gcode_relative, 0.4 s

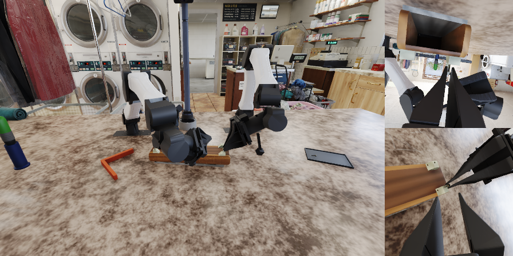R 390 58 882, -37 81 -46, 29 57 76, 28. L 373 136 834, 2 -91 -42, 100 0 5, 6. Camera 922 -11 1167, -91 4 -41, 5 100 -1

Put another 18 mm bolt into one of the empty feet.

T1 G91 G1 X0.0 Y0.0 Z0.0 A0.0 B0.0 C0.0 S27.9
T2 G91 G1 X-1.2 Y0.1 Z-3.8 A0.1 B0.4 C-0.1 S3.4
